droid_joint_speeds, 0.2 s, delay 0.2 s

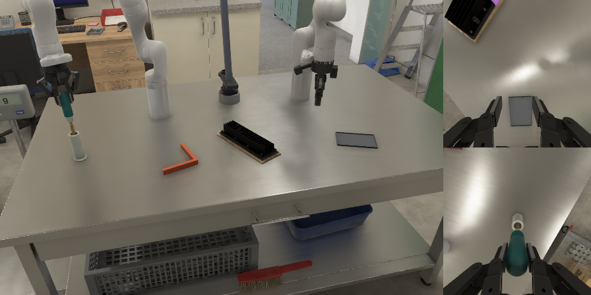R joints -36 19 18 95 -6 67 77, 337 -649 248, -1 1 -100, 37 -93 -1, 31. L joints -22 25 -49 110 23 55 77, 421 237 181, 0 0 -100, -91 43 0, 50. Camera 1579 -364 778, -82 17 -54, 21 98 -2

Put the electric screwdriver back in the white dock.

[-0.03, 0.13, -0.03, 0.19, -0.05, -0.31, 0.05, 1.00, 0.00, 0.00, 0.00, 0.00, 0.00, 0.00, 0.00, 0.41]
